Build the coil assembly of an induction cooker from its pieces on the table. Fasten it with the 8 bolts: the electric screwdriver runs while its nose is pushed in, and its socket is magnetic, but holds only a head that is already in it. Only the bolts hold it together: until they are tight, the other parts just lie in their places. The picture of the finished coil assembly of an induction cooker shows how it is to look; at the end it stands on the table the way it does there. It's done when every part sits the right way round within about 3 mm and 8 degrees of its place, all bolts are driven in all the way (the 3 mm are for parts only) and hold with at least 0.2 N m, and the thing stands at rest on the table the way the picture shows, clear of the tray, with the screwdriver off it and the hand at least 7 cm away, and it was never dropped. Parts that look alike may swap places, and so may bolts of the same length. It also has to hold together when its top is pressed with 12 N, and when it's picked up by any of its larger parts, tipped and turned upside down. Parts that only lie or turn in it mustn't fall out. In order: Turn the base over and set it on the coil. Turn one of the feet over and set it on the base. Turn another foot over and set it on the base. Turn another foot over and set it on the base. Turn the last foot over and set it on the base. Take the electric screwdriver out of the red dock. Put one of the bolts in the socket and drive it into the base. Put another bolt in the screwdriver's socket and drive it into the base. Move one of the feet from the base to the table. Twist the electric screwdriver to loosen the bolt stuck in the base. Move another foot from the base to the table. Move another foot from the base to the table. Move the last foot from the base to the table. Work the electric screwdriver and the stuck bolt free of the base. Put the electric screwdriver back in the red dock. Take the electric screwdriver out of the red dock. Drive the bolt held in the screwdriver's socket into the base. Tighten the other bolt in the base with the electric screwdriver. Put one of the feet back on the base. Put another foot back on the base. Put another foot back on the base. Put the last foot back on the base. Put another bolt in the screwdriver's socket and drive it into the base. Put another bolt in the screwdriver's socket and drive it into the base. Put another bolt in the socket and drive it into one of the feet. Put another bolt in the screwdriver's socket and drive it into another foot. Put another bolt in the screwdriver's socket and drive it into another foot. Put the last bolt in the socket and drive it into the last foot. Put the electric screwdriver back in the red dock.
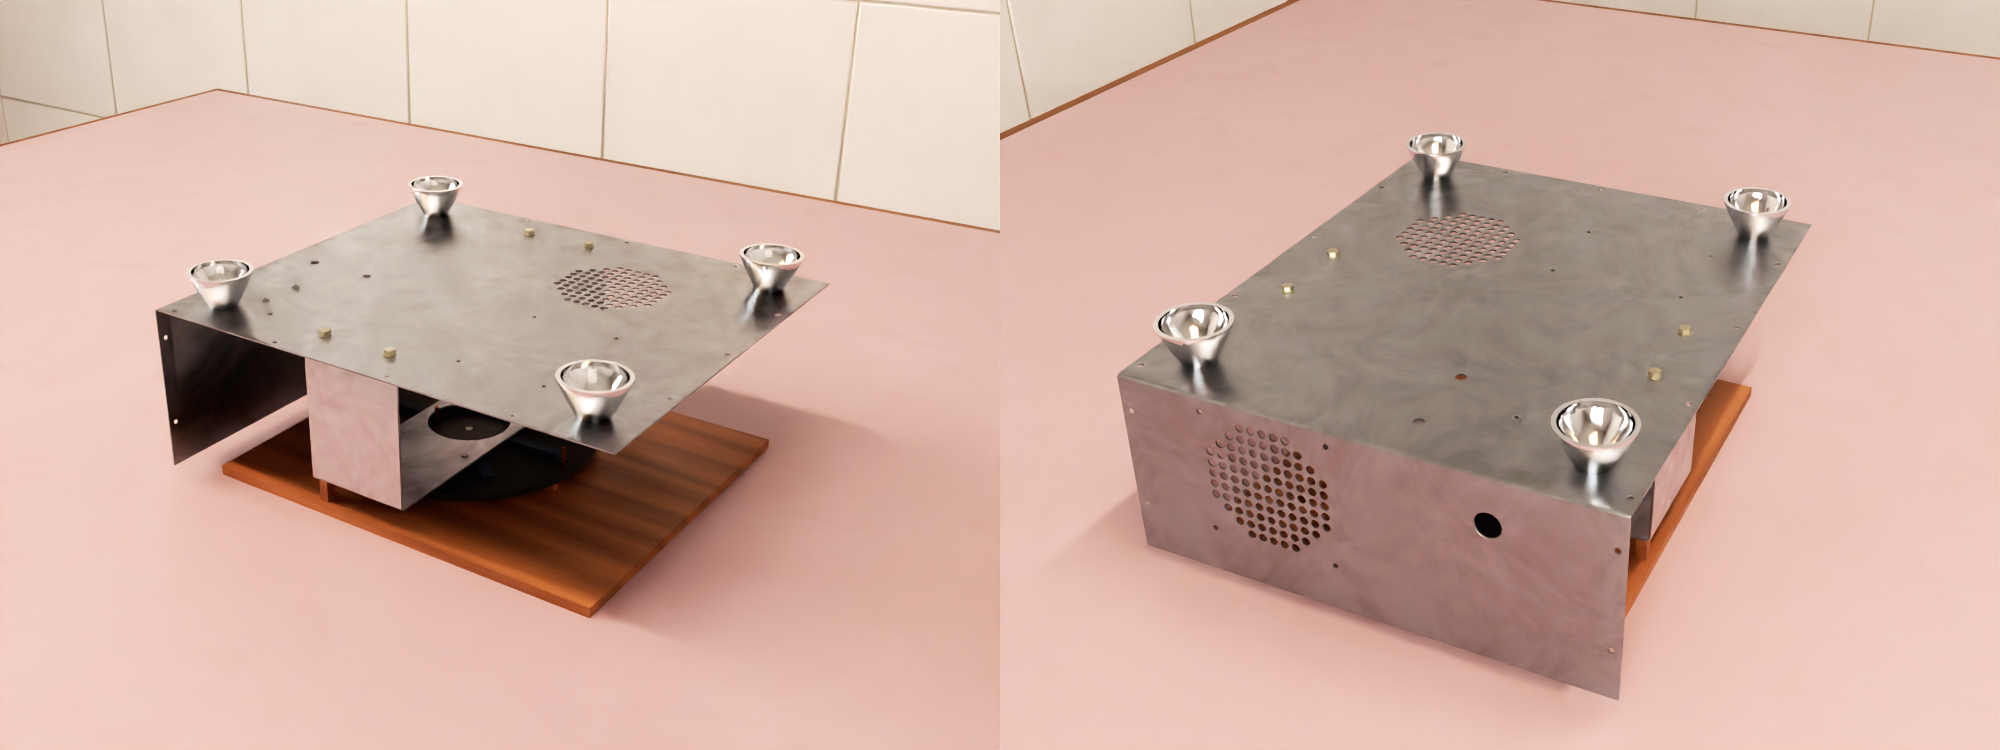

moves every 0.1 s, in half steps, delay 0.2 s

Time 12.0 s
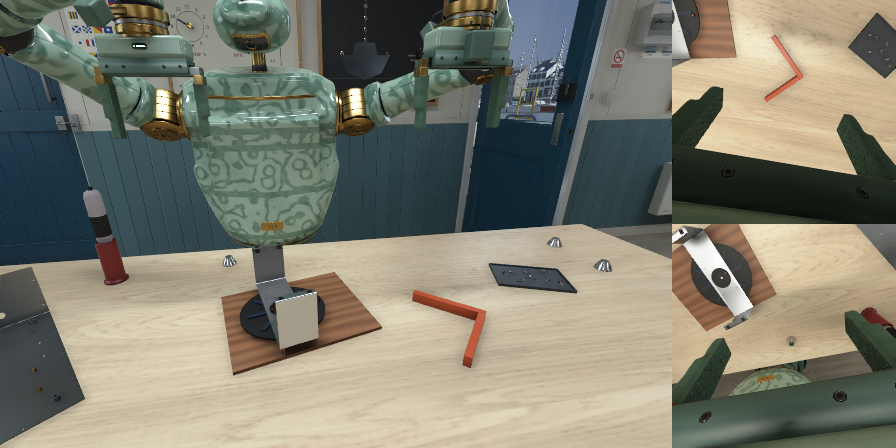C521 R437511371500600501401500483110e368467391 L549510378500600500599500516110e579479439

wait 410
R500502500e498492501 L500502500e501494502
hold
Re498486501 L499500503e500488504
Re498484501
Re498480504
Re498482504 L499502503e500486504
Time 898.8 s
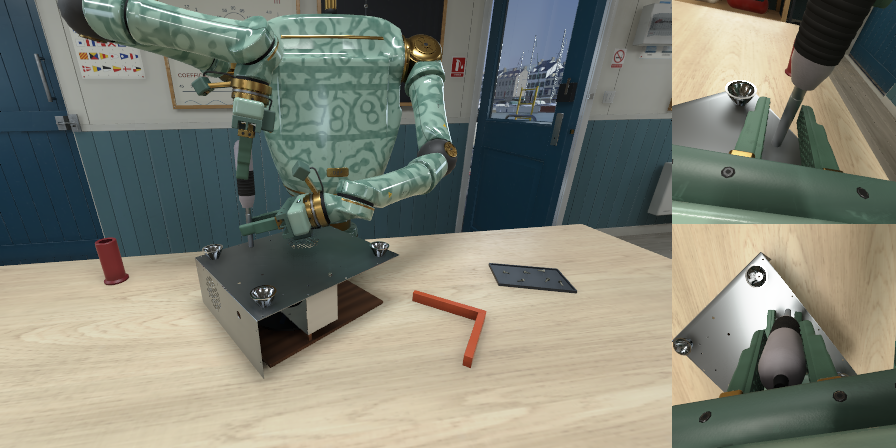C521 R458531392481598490475506597031e398461406 L457555390403525504504500600028e561531439

hold
hold
hold
hold
hold
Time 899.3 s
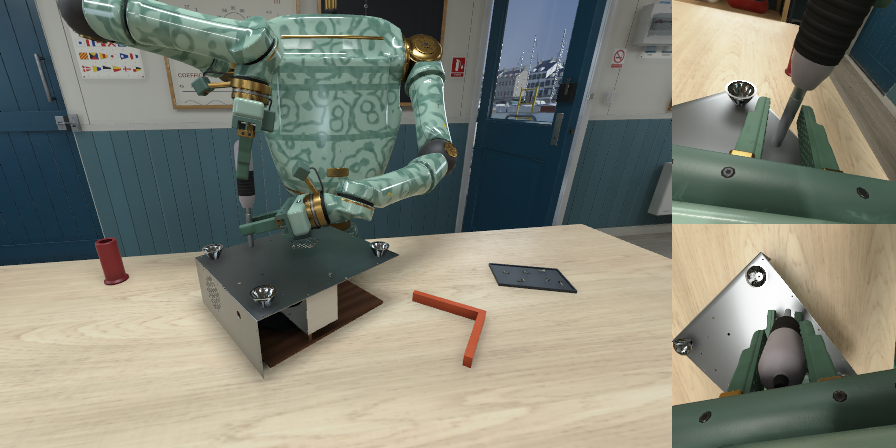C521 R458531392481598490475506597031e398461406 L457555390403525504504500600028e561531439

hold
hold
hold
hold
hold
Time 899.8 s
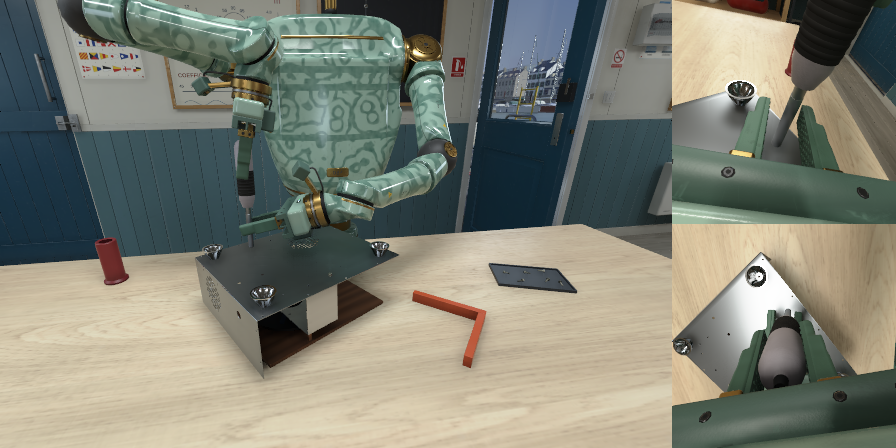C521 R458531392481598490475506597031e398461406 L457555390403525504504500600028e561531439

hold
hold
hold
hold
hold
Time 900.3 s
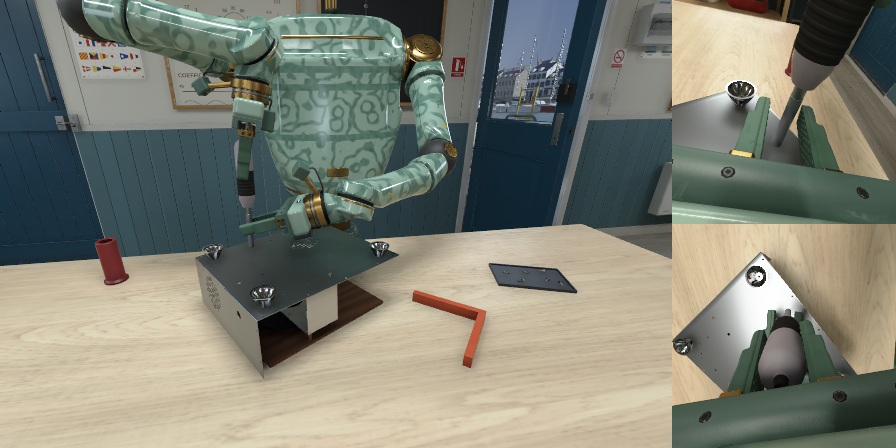C521 R458531392481598490475506597031e398461406 L457555390403525504504500600028e561531439

hold
hold
hold
hold
hold
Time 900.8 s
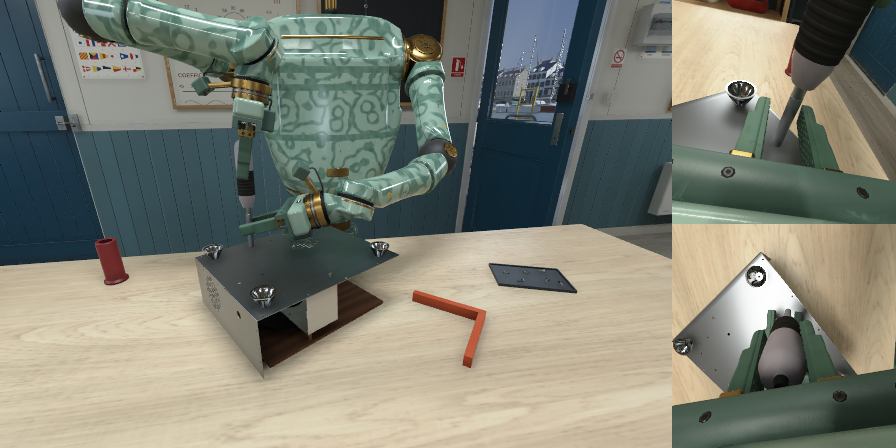C521 R458531392481598490475506597031e398461406 L457555390403525504504500600028e561531439

hold
hold
hold
hold
hold
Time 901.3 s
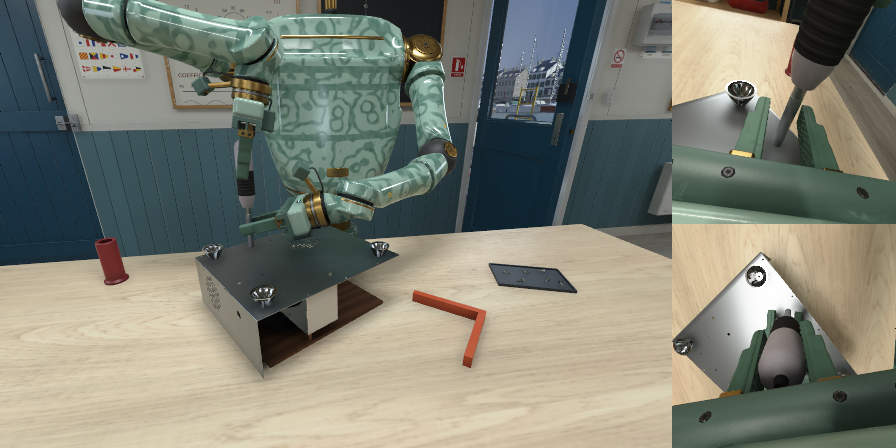C521 R458531392481598490475506597031e398461406 L457555390403525504504500600028e561531439

R501496502497500499500
hold
hold
hold
R501496502499500498500
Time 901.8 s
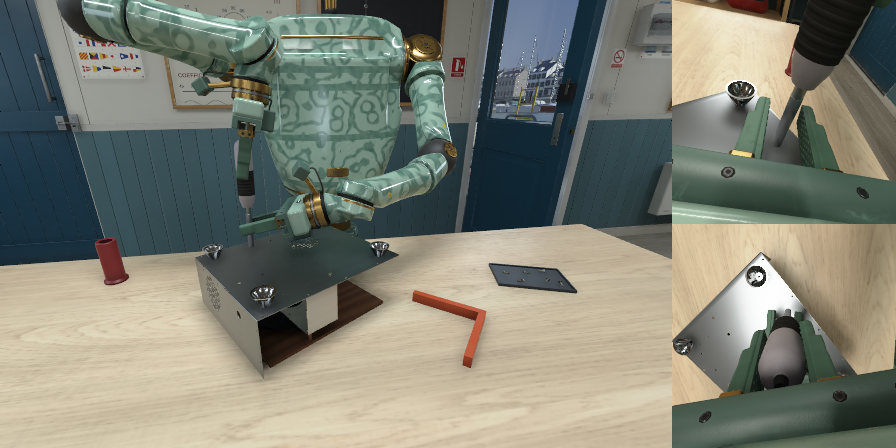C521 R458531392482598490475506597031e398461406 L457555390403525504504500600028e561531439

hold
hold
hold
hold
hold
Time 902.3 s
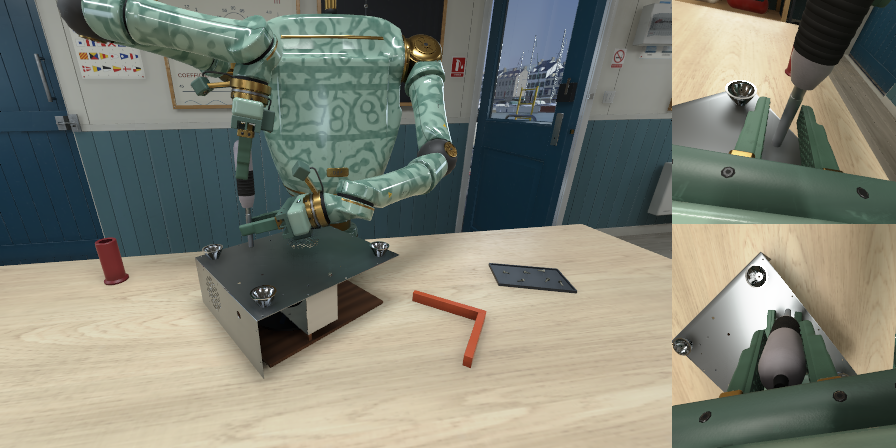C521 R458531392482598490476505597031e398461406 L457555390403525504504500600028e561531439

hold
hold
hold
hold
hold
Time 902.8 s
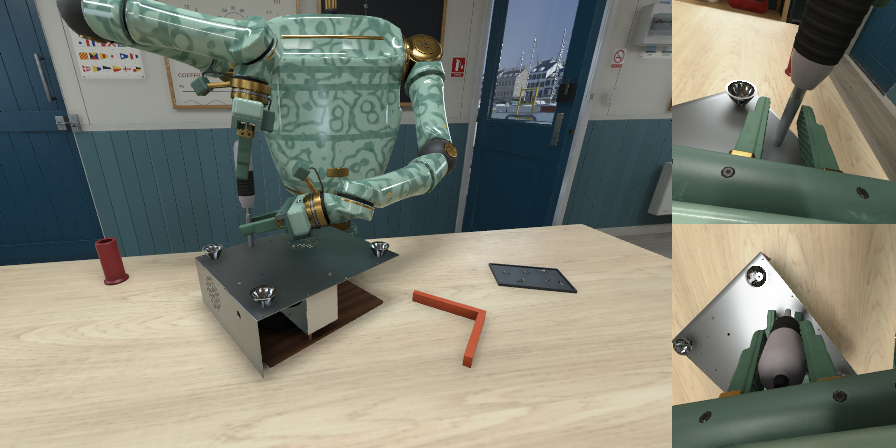C521 R458531392482598490476505597031e398461406 L457555390403525504504500600028e561531439

hold
hold
hold
hold
hold
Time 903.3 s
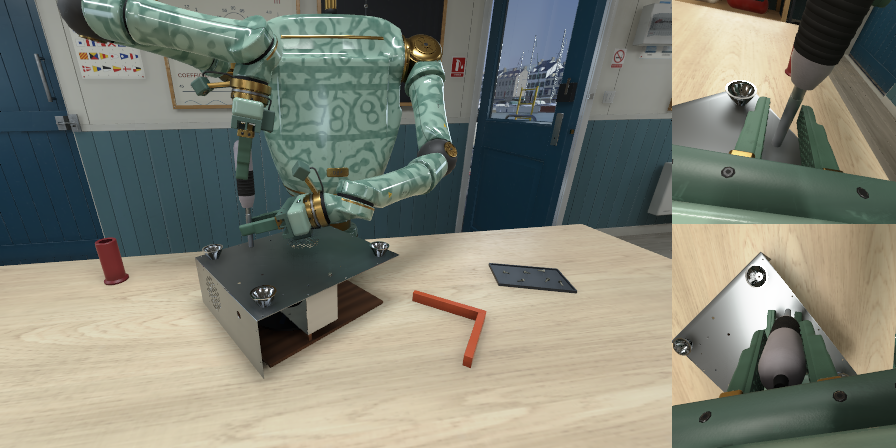C521 R458531392482598490475505597031e398461406 L457555390403525504504500600028e561531439

hold
hold
hold
hold
hold
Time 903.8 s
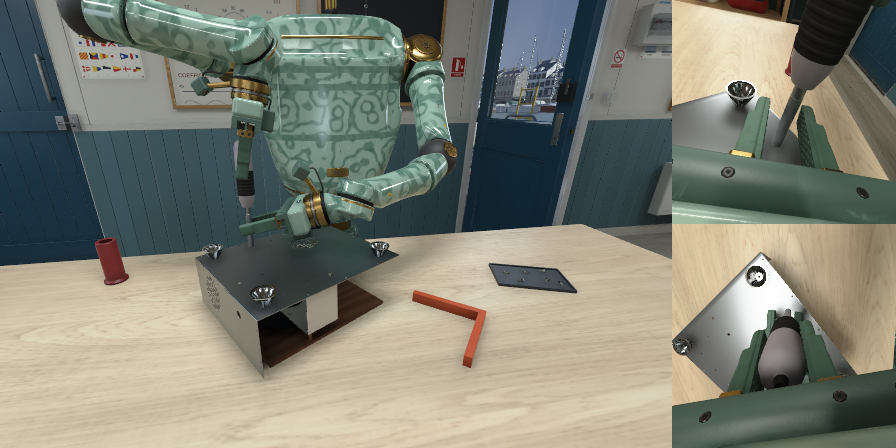C521 R458531392482598490476505597031e398461406 L457555390403525504504500600028e561531439

hold
hold
hold
hold
hold
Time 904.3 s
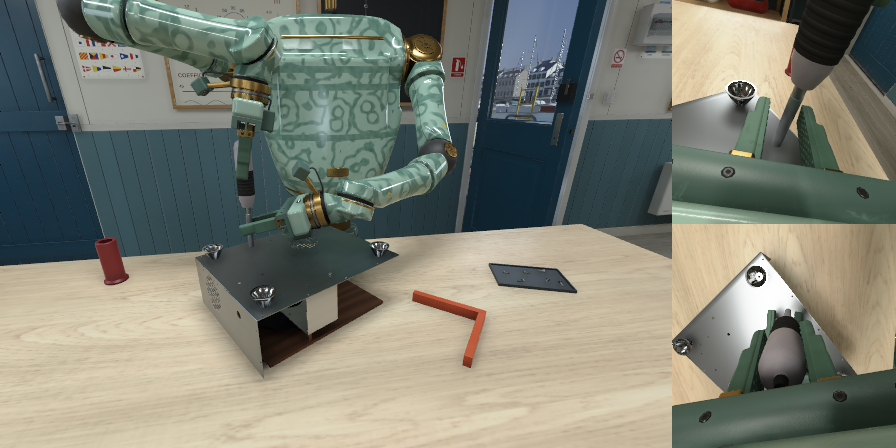C521 R458531392482598490475505597031e398461406 L457555390403525504504500600028e561531439

hold
hold
hold
hold
hold
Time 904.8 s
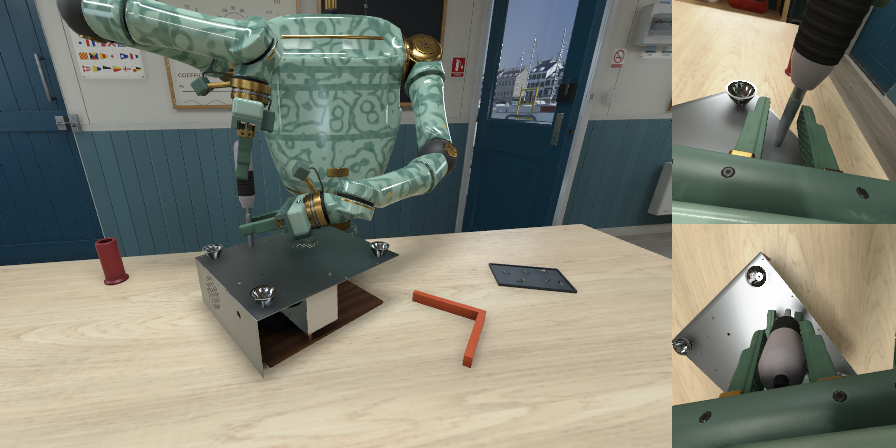C521 R458531392482598490476505597031e398461406 L457555390403525504504500600028e561531439

hold
hold
hold
hold
hold
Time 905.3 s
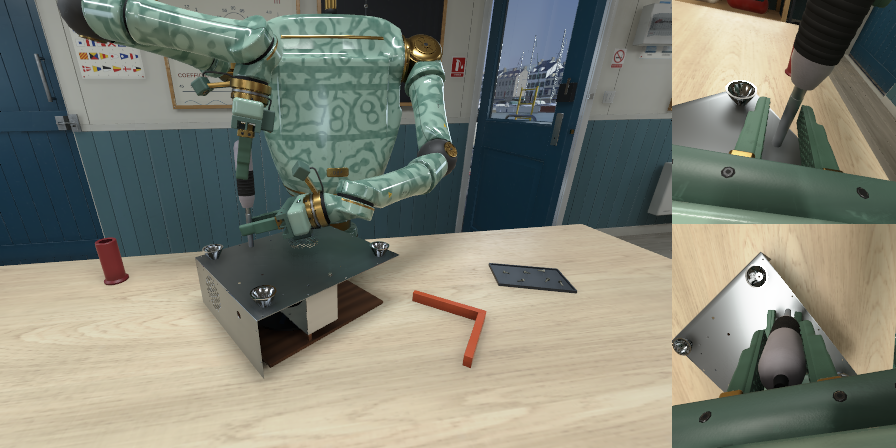C521 R458531392482598490475505597031e398461406 L457555390403525504504500600028e561531439

hold
hold
hold
hold
hold
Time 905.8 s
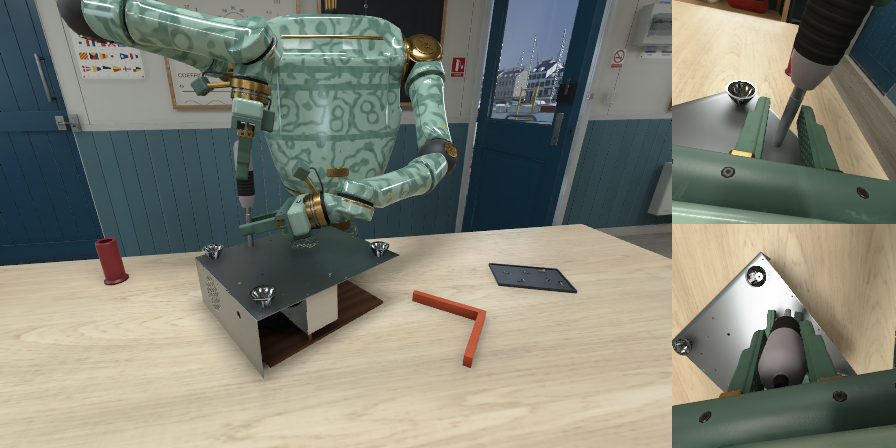C521 R458531392482598490476505597031e398461406 L457555390403525504504500600028e561531439

hold
hold
hold
hold
hold
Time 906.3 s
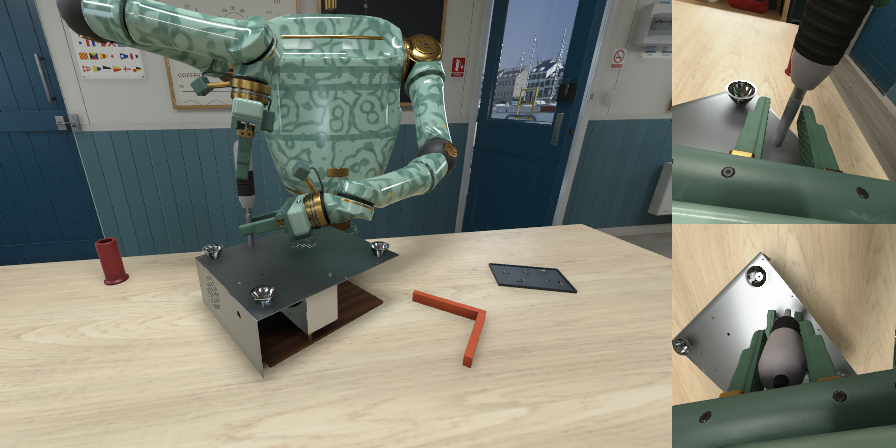C521 R458531392482598490476505597031e398461406 L457555390403525504504500600028e561531439

hold
hold
R501498502497500499500
hold
hold
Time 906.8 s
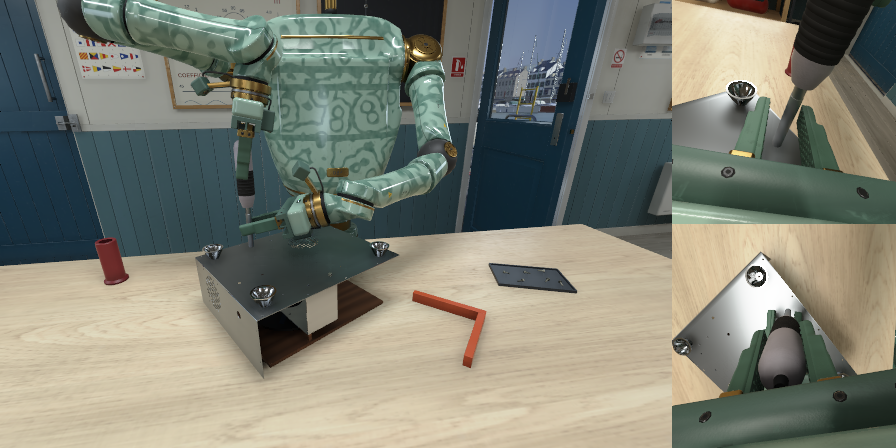C521 R458531392482598490476505597031e398461406 L457555390403525504504500600028e561531439

hold
hold
hold
hold
hold
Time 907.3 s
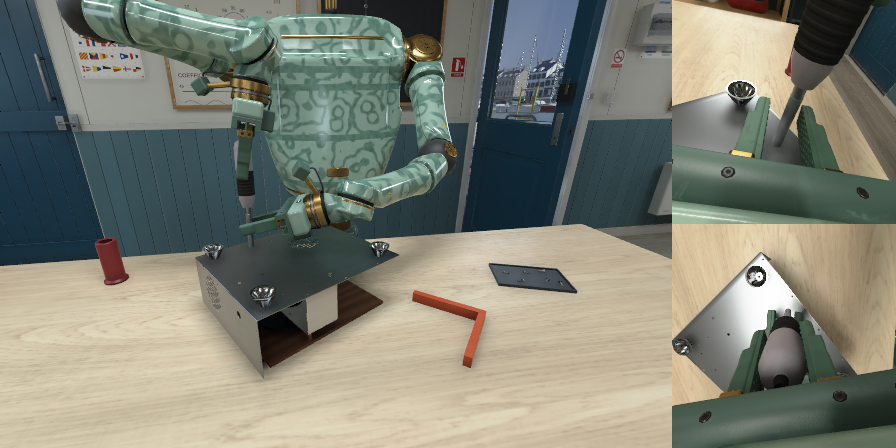C521 R458531392482598490476505597031e398461406 L457555390403525504504500600028e561531439

hold
hold
hold
hold
hold
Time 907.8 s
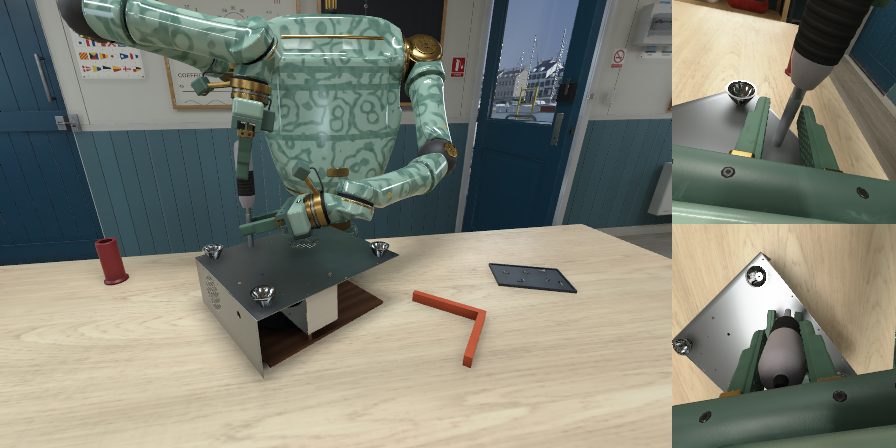C521 R458531392482598490476505597031e398461406 L457555390403525504504500600028e561531439

hold
hold
hold
hold
hold
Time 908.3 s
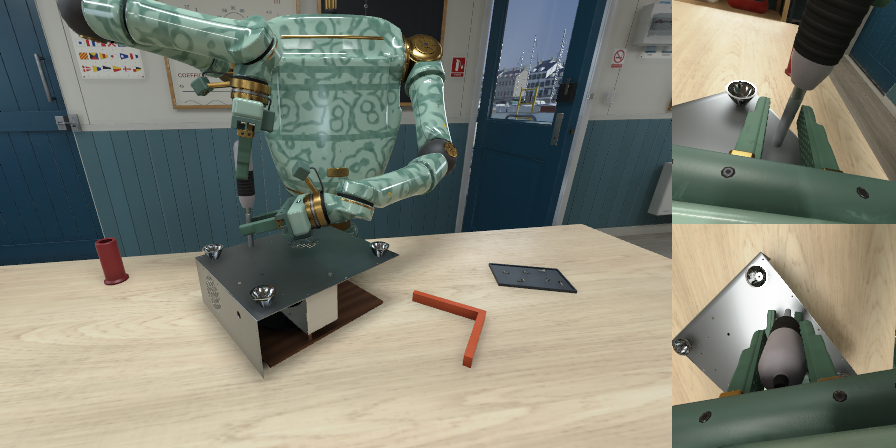C521 R458531392482598490476505597031e398461406 L457555390403525504504500600028e561531439

hold
hold
hold
hold
hold
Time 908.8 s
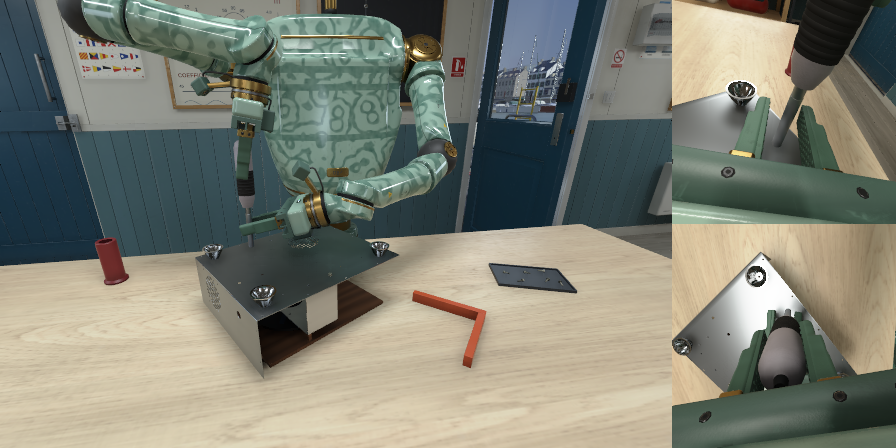C521 R458531392482598490476505597031e398461406 L457555390403525504504500600028e561531439

hold
hold
hold
hold
hold
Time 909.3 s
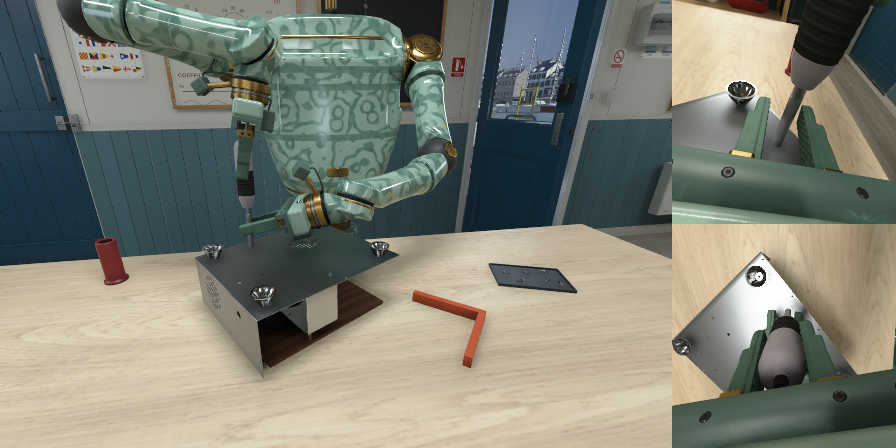C521 R458531392482598490476505597031e398461406 L457555390403525504504500600028e561531439

hold
hold
hold
hold
hold
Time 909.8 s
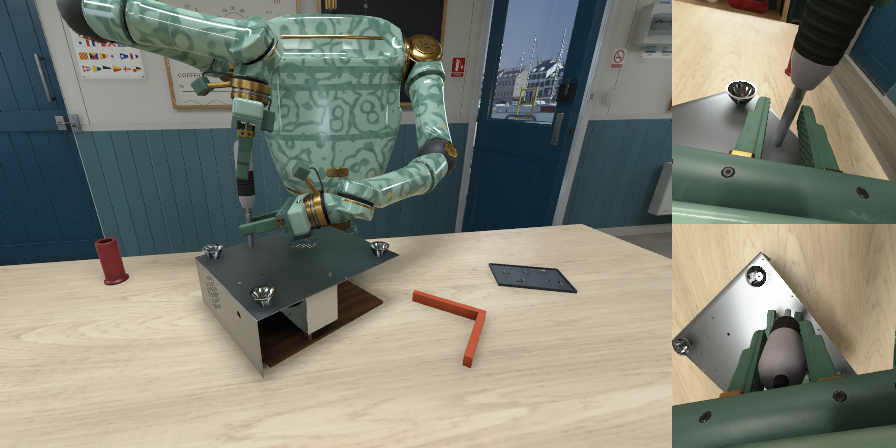C521 R458531392482598490476505597031e398461406 L457555390403525504504500600028e561531439

hold
hold
hold
hold
L504498502
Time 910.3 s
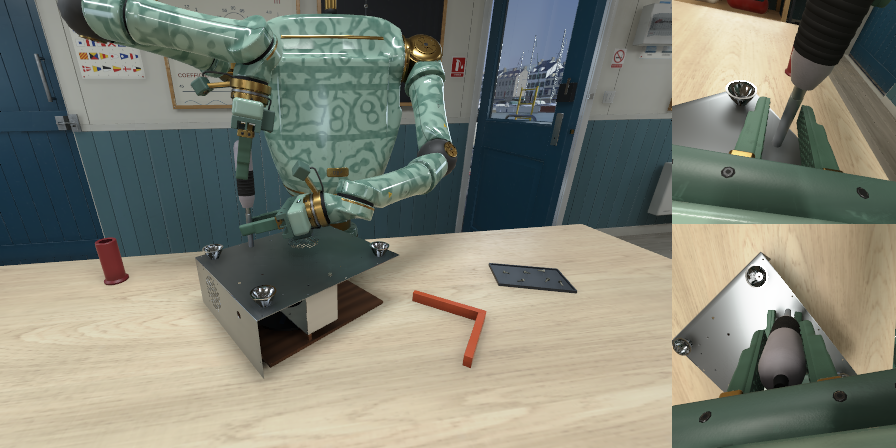C521 R458531392482598490476505597031e398461406 L457555390403525504504500600028e561531439

L514496501
L527492498499500498472
L537488492501498497500
L539492479500496493500
L521496462501492486500
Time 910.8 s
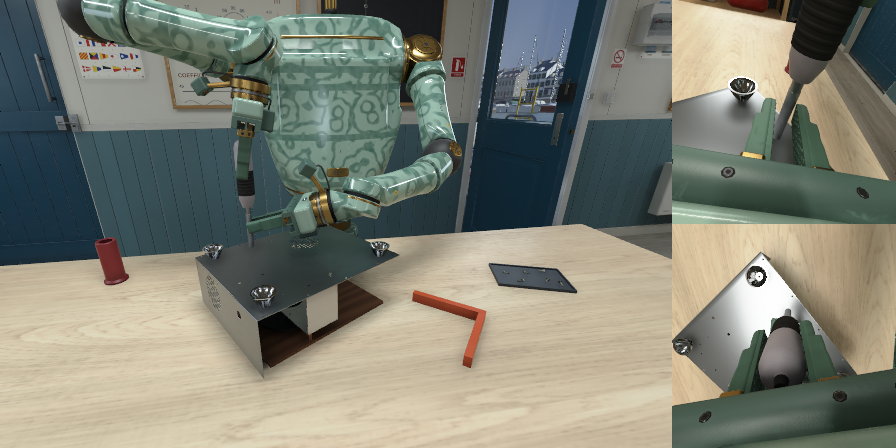C521 R458531392482598490476506597031e398461406 L462554390404527504504500600000e566531439

L505504446501488478500
R499498503500500500500 L499498510499502503500
hold
hold
hold
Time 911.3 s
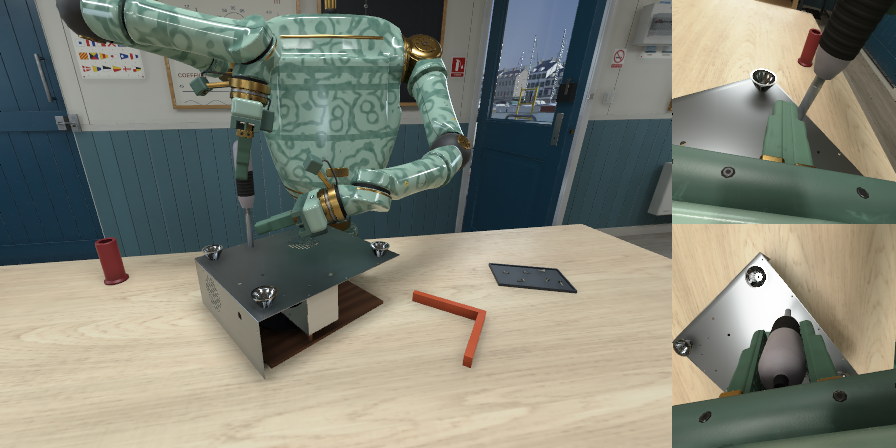C521 R458531392482598490476505597031e398462406 L465554386405531502501499600000e568529437

hold
hold
hold
hold
hold
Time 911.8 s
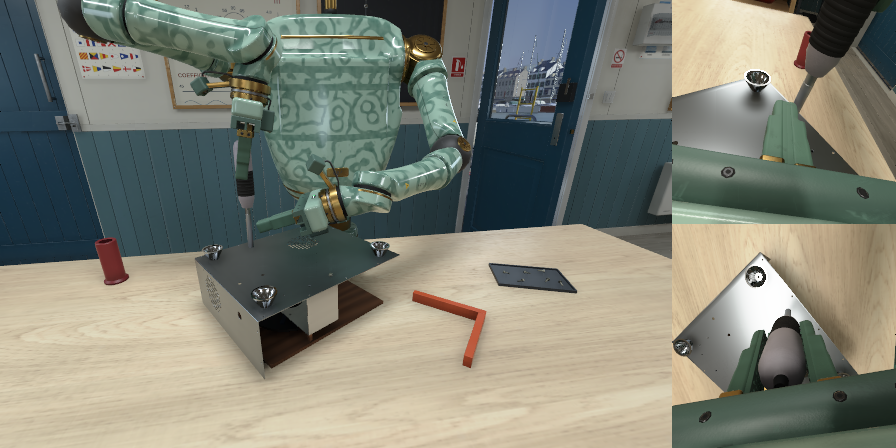C521 R458531392482598490476505597031e398461406 L465554386405530502502500600000e568529437

hold
hold
hold
hold
hold
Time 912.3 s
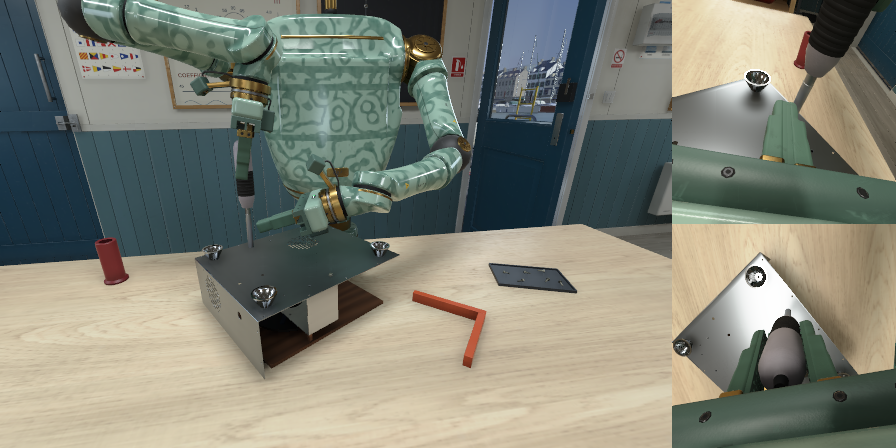C521 R458531392482598490476505597031e398461406 L465554386405530502502499600000e568529437

hold
hold
hold
hold
hold
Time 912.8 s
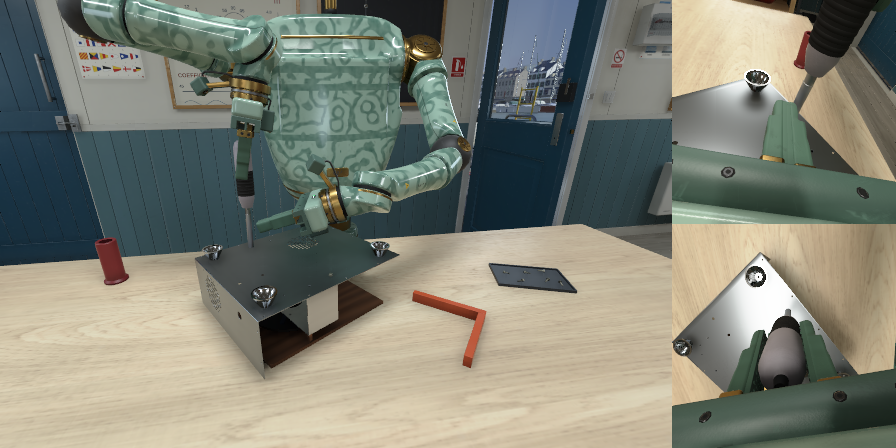C521 R458531392482598490476505597031e398461406 L465554386405530502502500600000e568529437

hold
hold
hold
hold
hold
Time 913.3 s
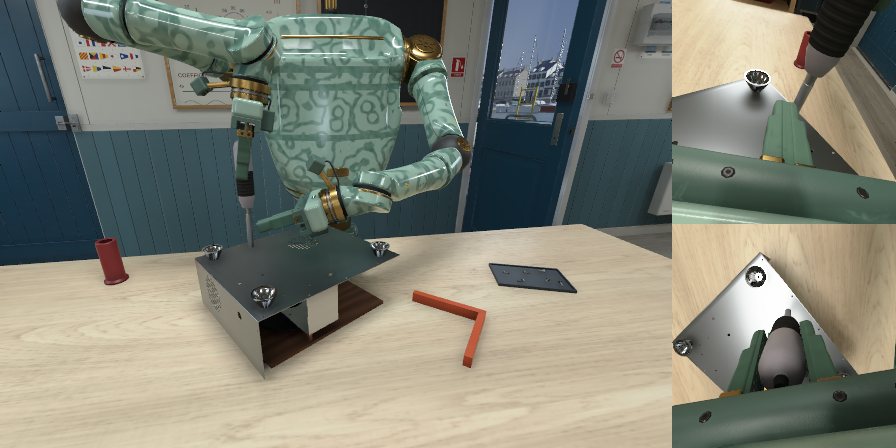C521 R458531392482598490476505597031e398461406 L465554386405530502502500600000e568529437

hold
hold
hold
hold
hold
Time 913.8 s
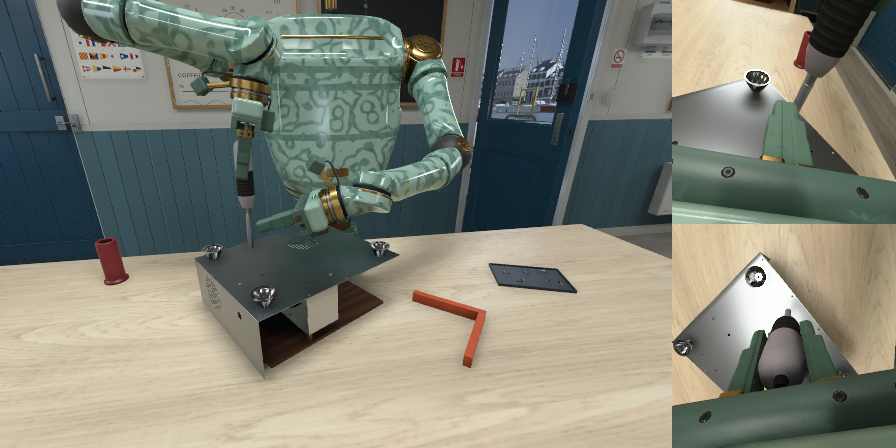C521 R458531392482598490476505597031e398461406 L465554386405530502502500600000e568529437

hold
hold
hold
hold
hold
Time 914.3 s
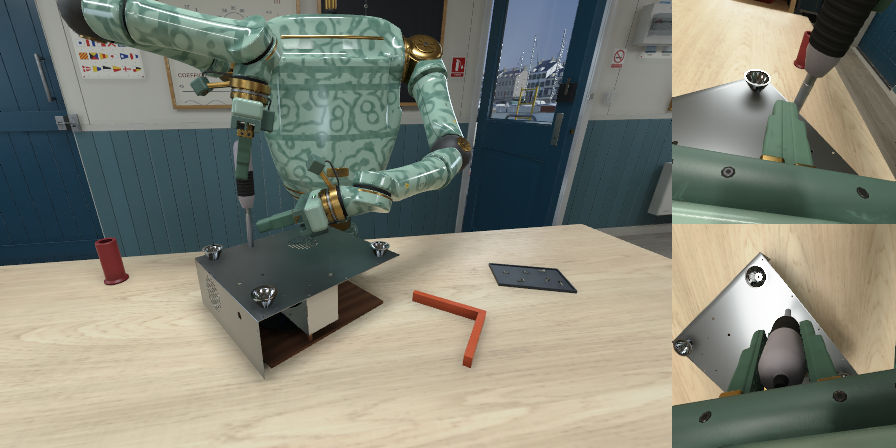C521 R458531392482598490476505597031e398461406 L465554386405530502502500600000e568529437

hold
hold
hold
hold
hold
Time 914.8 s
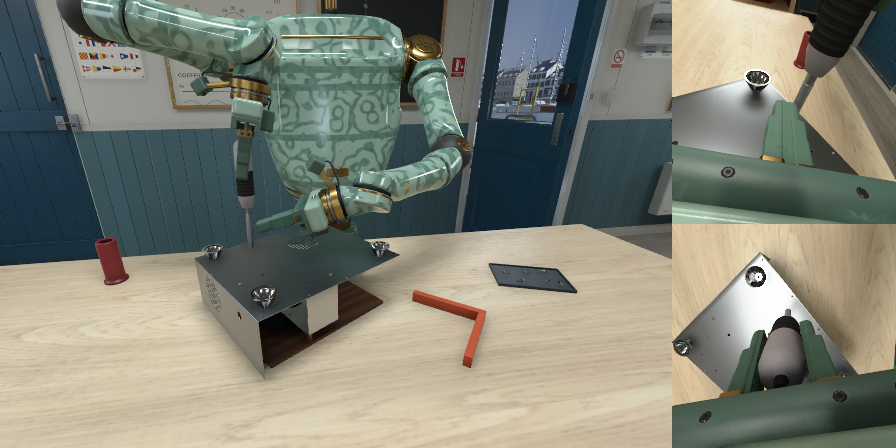C521 R458531392482598490476505597031e398461406 L465554386405530502502500600000e568529437

hold
hold
hold
hold
hold
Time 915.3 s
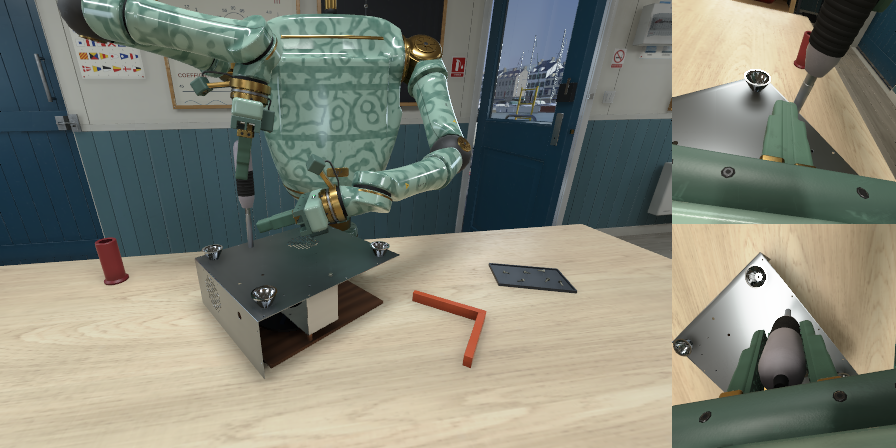C521 R458531392482598490476505597031e398461406 L465554386405530502502500600000e568529437

hold
hold
hold
hold
hold
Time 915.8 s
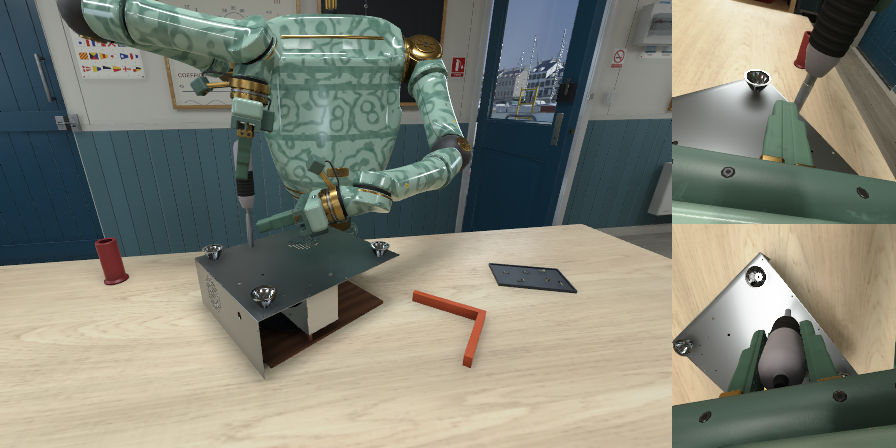C521 R458531392482598490476505597031e398461406 L465554386405530502502500600000e568529437

hold
hold
hold
hold
hold
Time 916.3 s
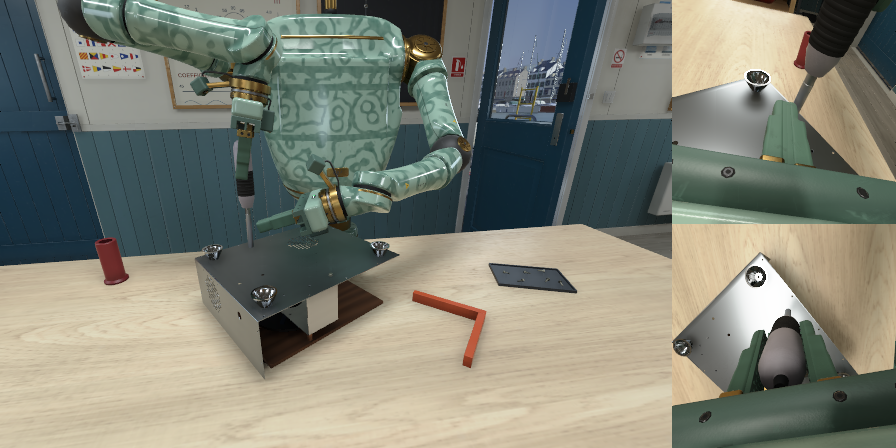C521 R458531392482598490476505597031e398461406 L465554386405530502502500600000e568529437

hold
hold
hold
hold
hold
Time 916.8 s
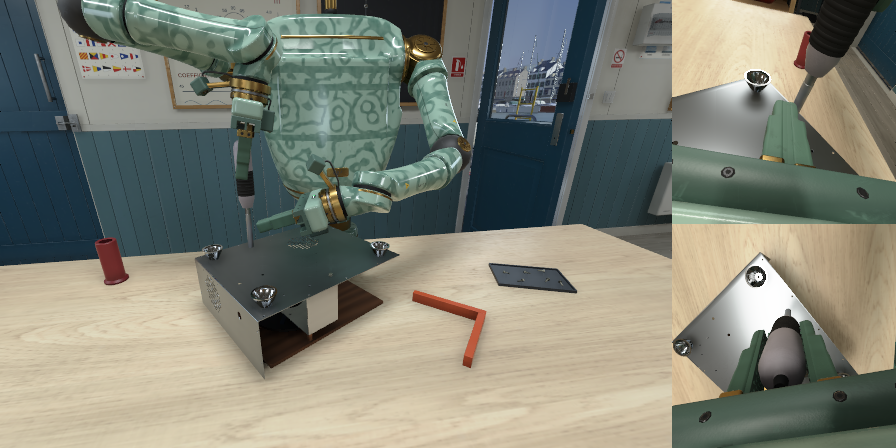C521 R458531392482598490476505597031e398461406 L465554386405530502502500600000e568529437

hold
hold
hold
hold
hold
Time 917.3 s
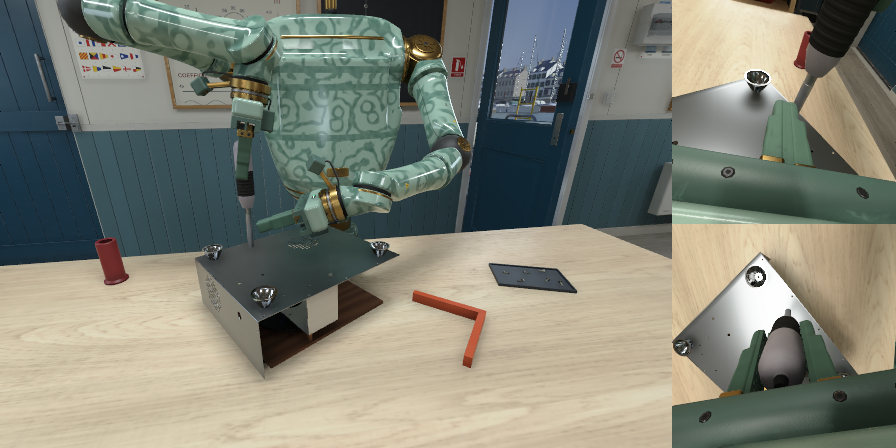C521 R458531392482598490476505597031e398461406 L465554386405530502502500600000e568529437

hold
hold
hold
hold
hold
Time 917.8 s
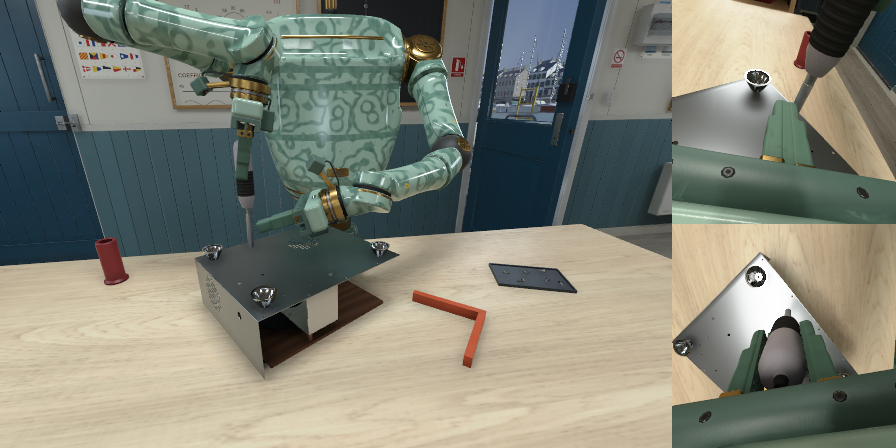C521 R458531392482598490476505597031e398461406 L465554386405530502502500600000e568529437

hold
hold
hold
hold
hold
